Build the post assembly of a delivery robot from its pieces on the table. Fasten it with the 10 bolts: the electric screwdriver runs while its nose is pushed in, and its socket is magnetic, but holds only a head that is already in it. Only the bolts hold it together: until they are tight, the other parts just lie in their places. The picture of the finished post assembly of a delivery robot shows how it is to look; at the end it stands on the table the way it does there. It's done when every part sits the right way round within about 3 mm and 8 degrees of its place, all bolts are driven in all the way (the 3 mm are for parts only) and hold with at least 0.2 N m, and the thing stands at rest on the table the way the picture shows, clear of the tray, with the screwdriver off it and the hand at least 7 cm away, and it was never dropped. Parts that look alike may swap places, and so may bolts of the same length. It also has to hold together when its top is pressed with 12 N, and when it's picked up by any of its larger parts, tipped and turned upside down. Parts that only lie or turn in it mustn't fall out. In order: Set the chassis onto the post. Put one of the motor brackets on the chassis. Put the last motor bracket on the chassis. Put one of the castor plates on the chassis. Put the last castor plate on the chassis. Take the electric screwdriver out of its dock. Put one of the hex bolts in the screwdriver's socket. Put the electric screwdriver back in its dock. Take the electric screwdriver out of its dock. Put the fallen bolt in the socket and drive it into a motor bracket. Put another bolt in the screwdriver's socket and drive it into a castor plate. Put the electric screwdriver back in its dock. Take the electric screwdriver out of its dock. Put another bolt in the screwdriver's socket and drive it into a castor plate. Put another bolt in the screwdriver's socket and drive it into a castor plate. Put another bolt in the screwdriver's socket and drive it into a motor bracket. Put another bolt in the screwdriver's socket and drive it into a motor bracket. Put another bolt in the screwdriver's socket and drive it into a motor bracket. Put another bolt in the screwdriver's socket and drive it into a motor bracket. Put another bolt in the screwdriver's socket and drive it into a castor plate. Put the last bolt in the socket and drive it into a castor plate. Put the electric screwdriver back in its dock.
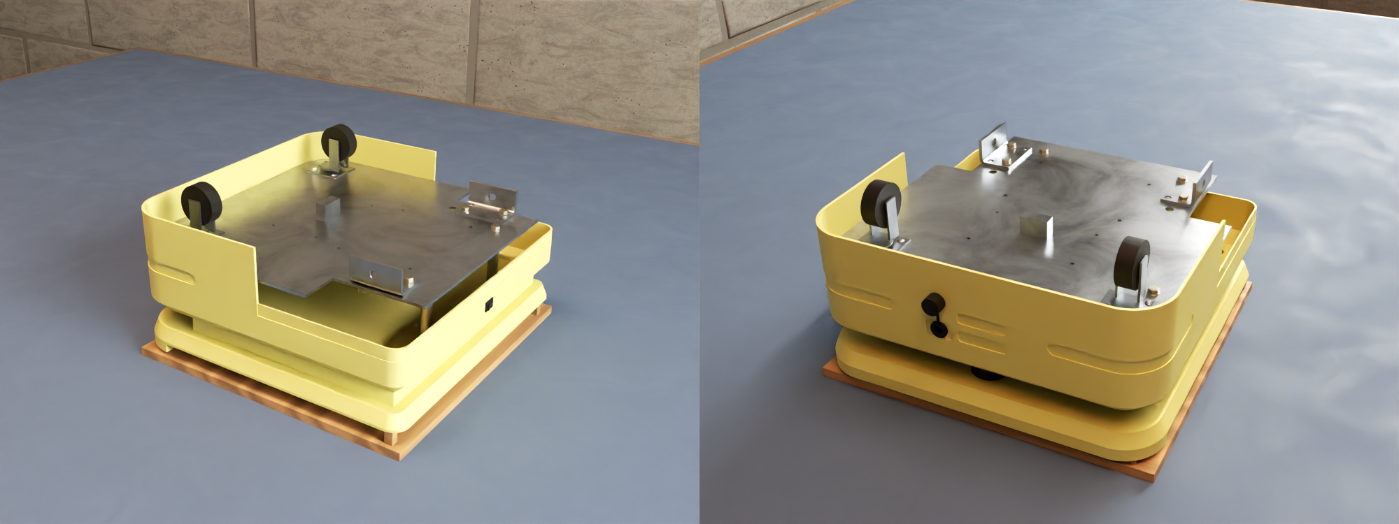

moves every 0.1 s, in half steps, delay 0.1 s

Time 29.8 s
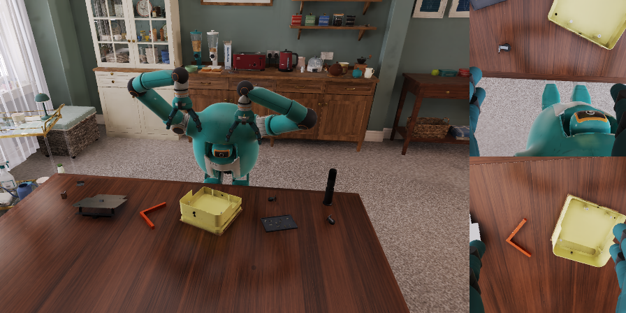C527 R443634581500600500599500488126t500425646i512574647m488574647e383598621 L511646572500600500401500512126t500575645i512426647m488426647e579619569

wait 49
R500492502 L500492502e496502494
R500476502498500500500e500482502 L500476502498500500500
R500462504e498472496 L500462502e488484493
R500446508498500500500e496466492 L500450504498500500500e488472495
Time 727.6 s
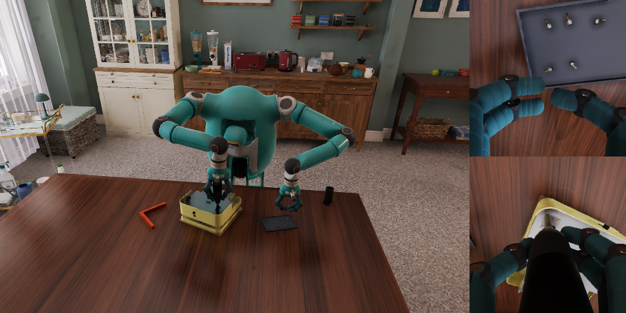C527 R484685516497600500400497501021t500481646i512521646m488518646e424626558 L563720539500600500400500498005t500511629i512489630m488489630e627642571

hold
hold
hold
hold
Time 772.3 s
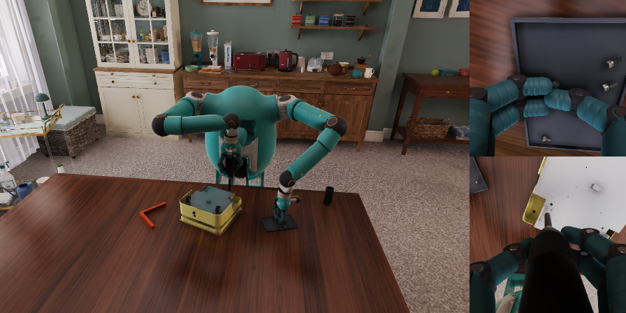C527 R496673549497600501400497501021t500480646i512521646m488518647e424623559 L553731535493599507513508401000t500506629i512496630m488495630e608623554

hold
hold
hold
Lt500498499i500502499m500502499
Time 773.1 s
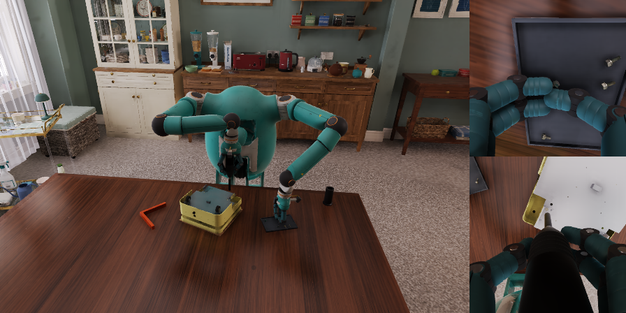C527 R496673549497600501400497501021t500480646i512521646m488518647e424623559 L553730535493599507514508401000t500505629i512496630m488496630e608623554

L500474500
L501470502
L500476500
L502486499
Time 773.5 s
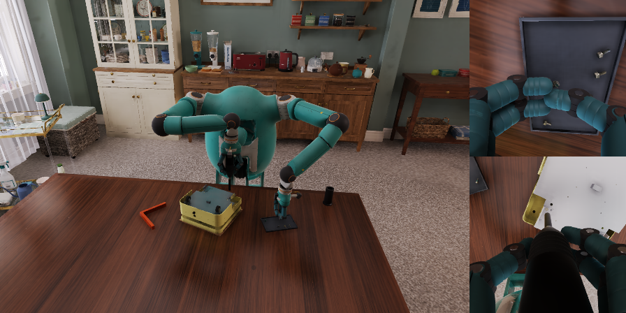C527 R496673549497600501400497501021t500480646i512521646m488518647e424623559 L553725535493599507514508401000t500505629i512496630m488496630e609619555

hold
L500498500
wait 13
R501498502 L500496500
R504498503 L501484502
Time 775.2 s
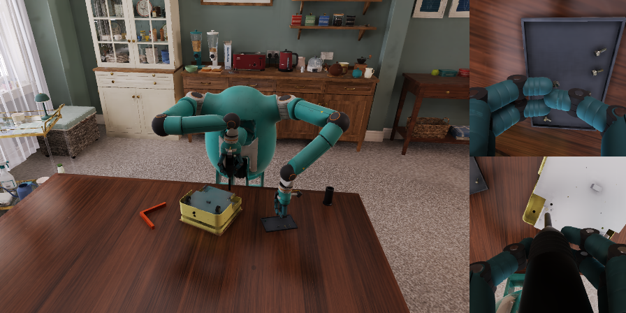C527 R496673549497600501400497501021t500480646i512521646m488518647e424623559 L553724535493599507513508401000t500505629i512496630m488496630e610618555

R508498503 L504468498497502499500
R513496504 L511452486489504497500
R520494508 L525452469479508490500
R526494511 L541470448466514486500e511466512
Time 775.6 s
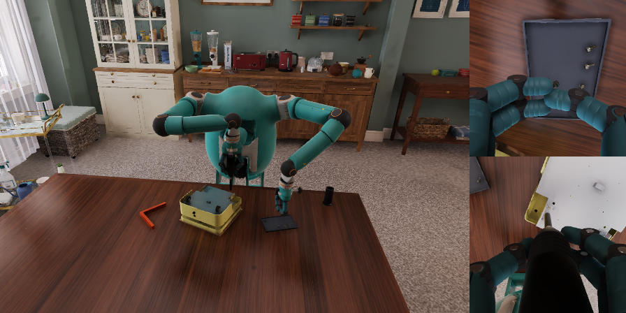C527 R498673550497600501400497501021t500480646i512521646m488518647e427623558 L555715532495600501511502401000t500505629i512496630m488496630e613612558

R529494512 L551486433455520483500
R533494512 L551488429451522483500
R536492513 L544484428447524484500
R538494517 L532486432446528487500
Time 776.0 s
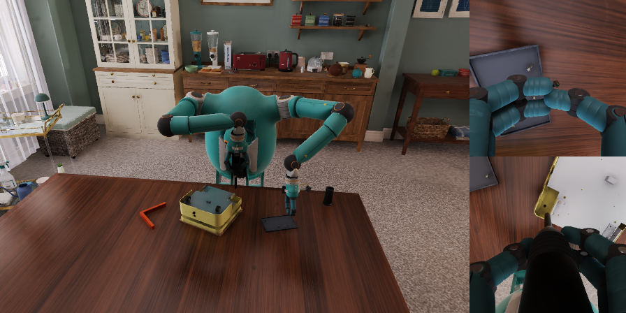C527 R505672552497600501400497501021t500480646i512521646m488518647e433622556 L566711517505595468495468405000t500505629i512496630m488496630e617609561

R537494515 L517490437445530490500
R536492513 L504496446445532494500
R537492515 L491500460447536498500
R540492516 L479502477448538500500
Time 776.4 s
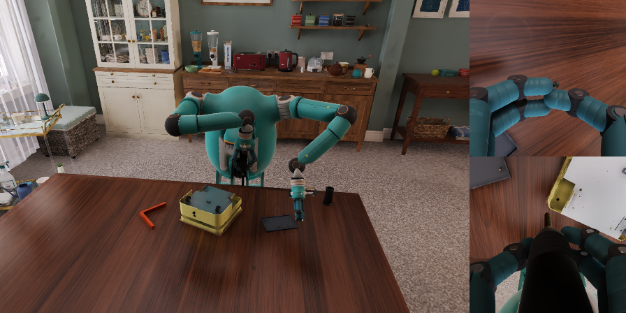C527 R512671555497600501400497501021t500480646i512521646m488518647e439622555 L569709504500577437474439425000t500505628i512496630m488496630e621615563

R539494514 L468502494451542501500
R539492514 L458502510454544503500
R537492515 L451502527456546507500
R537494515501500497500 L447504545459548508500
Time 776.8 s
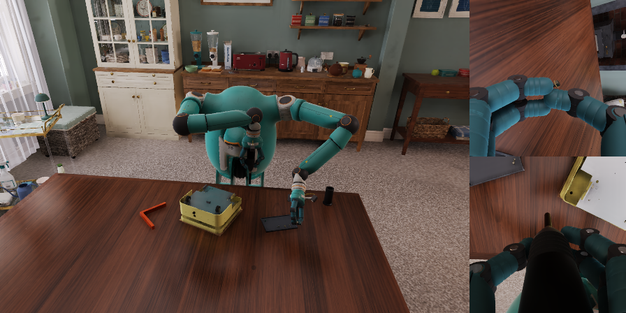C527 R521670558497600501400497501021t500480646i512521646m488518647e448620554 L562708501477550416457418463000t500505628i512496630m488496630e626627568

R534496514 L446504561463550508500e512548523
R530498514 L444506571467550506500
R523502510500500500500 L449506580471548506500
R513508504 L456504585476546506500
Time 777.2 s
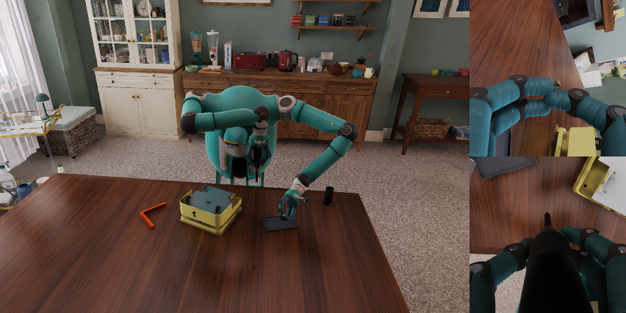C527 R528669562498600501400498501021t500480646i512521646m488518647e455619555 L549708514445525420455411504000t500505628i512497629m488496630e629638573

R505510502 L462496587479544506500i500501500e504514507
R501512502 L466494587482542505500
R500512500 L469494588484540504500t500498499
R500512500 L477498591484540504500i500502499m500503499e498504501
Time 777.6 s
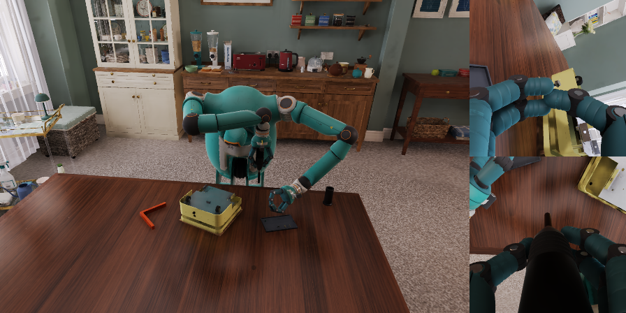C527 R530672562498600502400498501021t500480646i512521646m488518647e457621555 L540708533421511440464412531000t500505628i512497630m488496630e630642575

R500512500 L482502592486538503500
R500510500 L485502589487536502500t500497498
R500508500 L482504579489534501500i500502499
R500504500 L472498550492524502500e486506482
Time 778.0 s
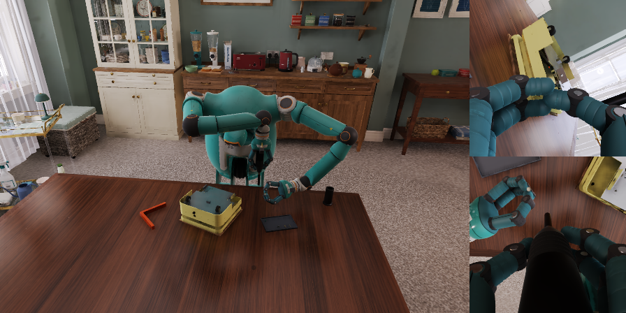C527 R530675562498600502400498501021t500480646i512521646m488518647e457623555 L535708554407504464477415548000t500504628i512498629m488496630e630643576

R500502500 L466496522496514500500m500503499
R498502501 L471496506t500497498m500504498
L481494498498502501500t500496498i500502498
hold
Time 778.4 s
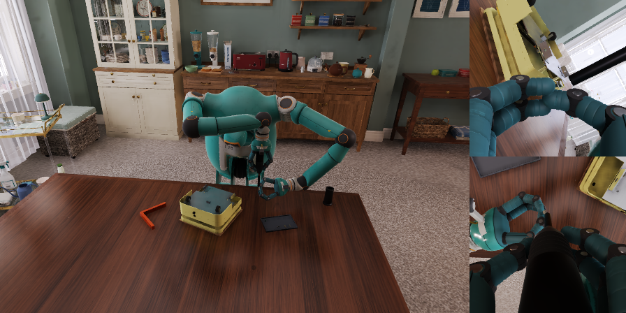C527 R530676562498600502400498501021t500480646i512521646m488518647e457624554 L529707561403503475484418554000t500504628i512498629m488497630e628644573

hold
Li500502499
Lt500498499
hold
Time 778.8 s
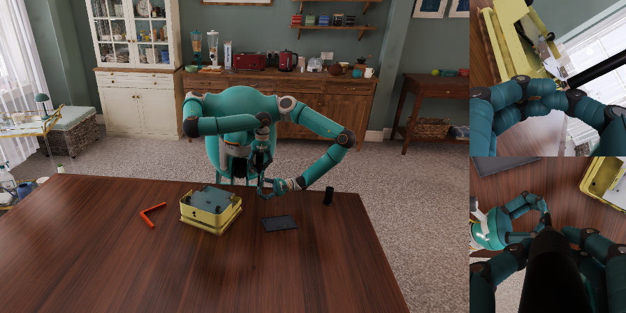C527 R530676562498600502400498501021t500480646i512521646m488518647e457624555 L528707561403502475484418555000t500503628i512499628m488497630e627645572

Lm500503499
hold
hold
hold
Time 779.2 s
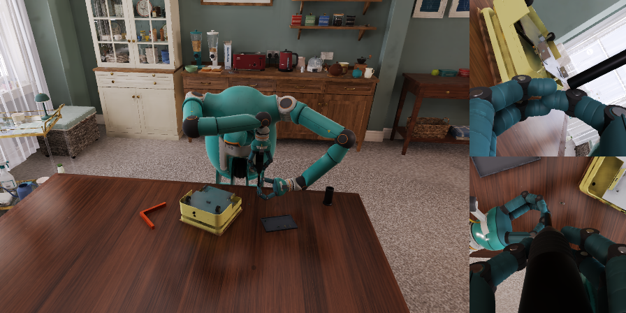C527 R530676562498600502400498501021t500480646i512521646m488518647e457624555 L528707561403502475484418555000t500503628i512500628m488496630e627645572

hold
hold
hold
hold
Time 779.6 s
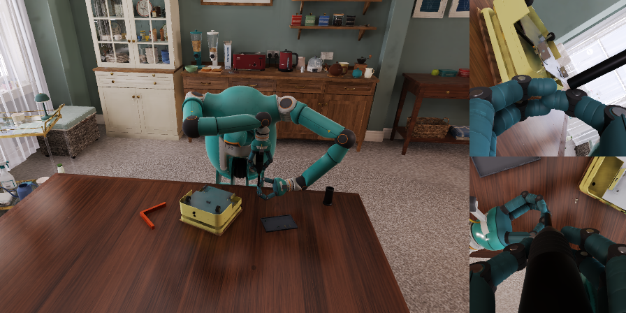C527 R530676562498600502400498501021t500480646i512521646m488518647e457624555 L528707561403502475484418555000t500503628i512500628m488496630e627645572

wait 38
Lt500499499i500499500m500502498
R500492500 L505500502t500508502i500490503m500493501
R498486501 L515502503t500521504i500476504m500482502
R498474501 L528502506t500524503i500472503m500477502
R497458499 L533502508t500523501m500479501
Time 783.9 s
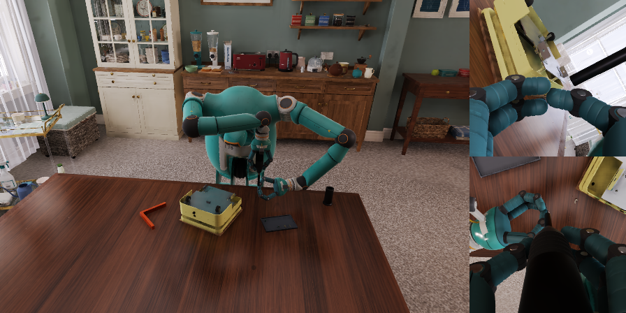C527 R530675562498600502400498501021t500480646i512521646m488518647e457623555 L530707561403502475484418555005t500512630i512490631m488490631e628644573

R491438500 L537500510i500487500m500485500
R471434501e475444504 L537492510t500507500m500492500
R441458499e441452503 L531480509t500502500
R413486497 L523474506
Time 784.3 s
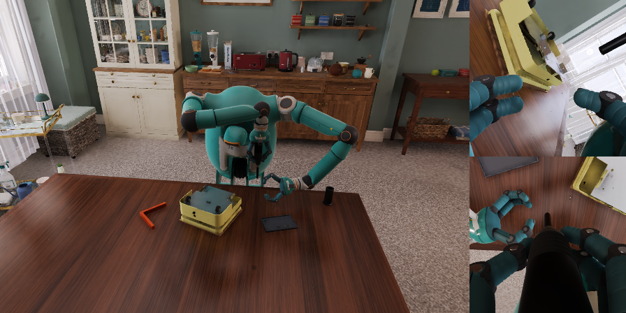C527 R527664562498600502400498501021t500480646i512521646m488518647e454615555 L538707563403502475484418554048t500534631i512468632m488468632e631641576

R401500495 L513478504
R400498493501500502500 L507484501
R403498496
R403500496
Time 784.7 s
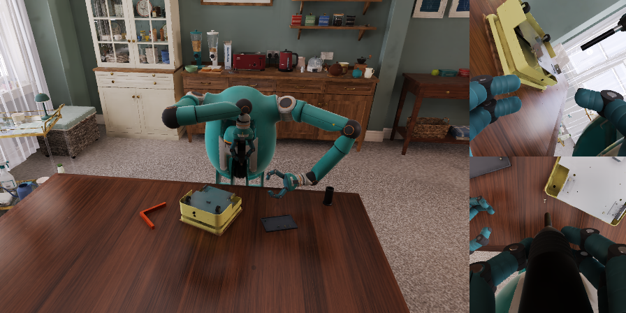C527 R507662561498600502400498501021t500481646i512521646m488517647e434614557 L541702564403502475484418554049t500534631i512467632m488467632e634636579

R403500496
R404498493 L500500500
R404498488
R406500488
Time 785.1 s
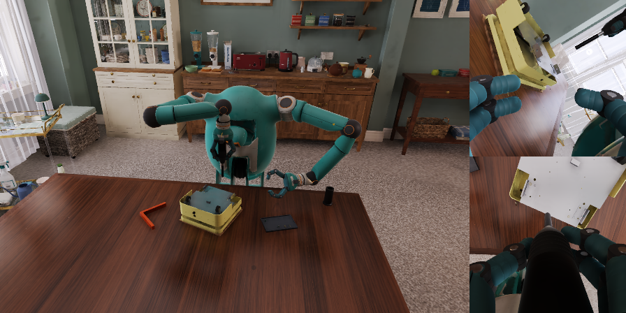C527 R485662560498600502400498501021t500481646i512521646m488517647e412615564 L541702564403502475484418555049t500534631i512467632m488467632e634635579

R407502494
R415502501e430494561
R438500507
R463498508
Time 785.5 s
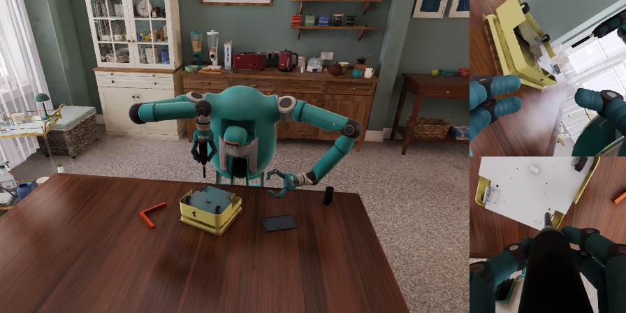C527 R465663559498600502400498501021t500481646i512521646m488517647e394616577 L541702564403502475484418555049t500534631i512467632m488467632e634635579

R484500504
hold
hold
hold
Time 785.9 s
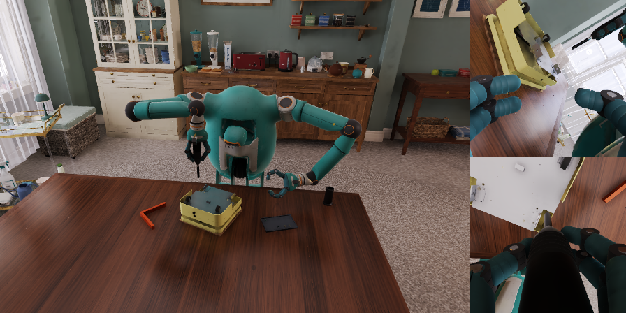C527 R460663560498600502400498501021t500481646i512521646m488517647e390615581 L541702564403502475484418554049t500534631i512467632m488467632e634635579

hold
Lt500503503i500496503m500496503
Lt500514511i500485511m500485511
Lt500529515i500471515m500471515
Lt500535510i500468510m500467510
Lt500524503i500480504m500480504
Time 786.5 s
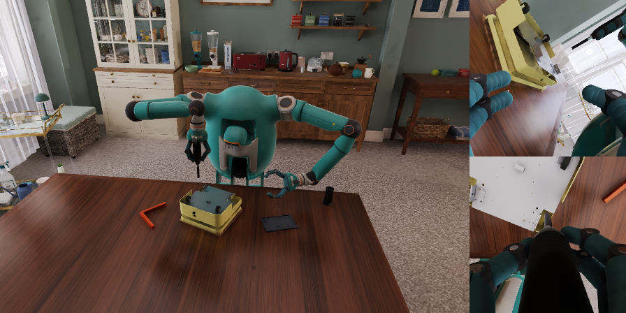C527 R460663560498600502400498501021t500481646i512521646m488517647e390615581 L541702564403502475484418555081t500549643i512450644m488451644e634635579

Lt500513499i500488500m500488500
hold
Li500497499
hold
hold
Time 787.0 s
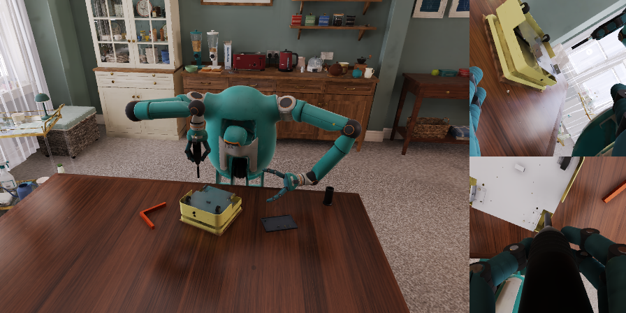C527 R460663560498600502400498501021t500481646i512521646m488517647e390615581 L541702564403502475484418555126t500575645i512427647m488426647e634635579

Lt500497500i500502500m500503500
L488496499508502498500t500495502i500503501m500503501
L475492499520504494500t500489504i500508503m500508503e502486499
L453484497535506489500t500483505i500514504m500513504
L436478494548510484500t500483503i500513503m500513503
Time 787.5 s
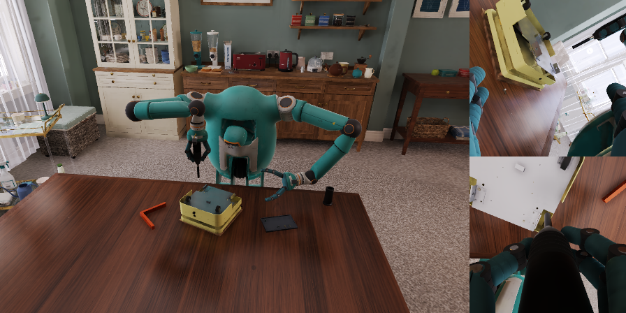C527 R460663560498600502400498501021t500481646i512521646m488517647e390615581 L538701564403506477484414549123t500570647i512430648m488430648e634634579

L428472496553510480500i500509502m500509502
L429470498553508477500t500514495i500490496m500490496
L435474504554506474500t500518495i500487496
L437482510553502473500
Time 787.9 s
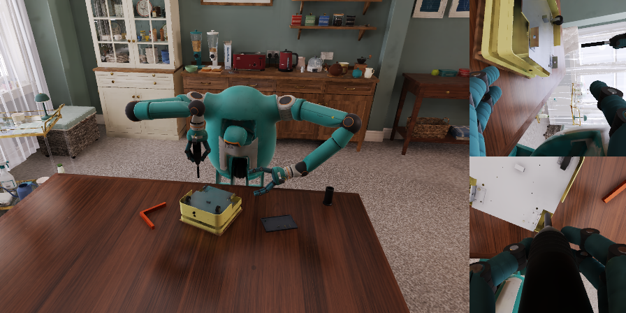C527 R460663560498600502400498501021t500481646i512521646m488517647e390615581 L524696564404526490473405515101t500558650i512440650m488440651e629625572

L444488513552498469500e453466457
L452494516549498468500e444460452
L462496517543496469500e432446451
L472496519536494470500
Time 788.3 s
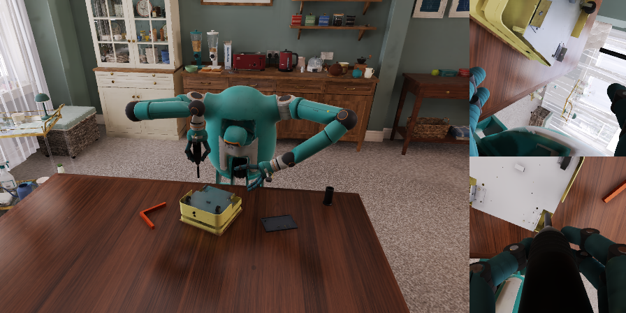C527 R460663560498600502400498501021t500481646i512521646m488517647e390615581 L511694567412548505452415478125t500572646i512429647m488430647e619617562

L478496518532492470500
L480498522535488462500
L481498523535484455500
L488498524532482452500
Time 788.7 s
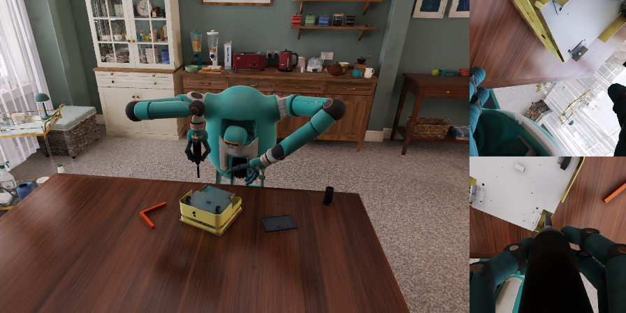C527 R460663560498600502400497501021t500481646i512521646m488517647e390615581 L506694571426565515436439453126t500572646i512429647m488429647e599600553

L497498524526478451500
L506500521519474450500
L513502520515474450500
L519510515509472448500
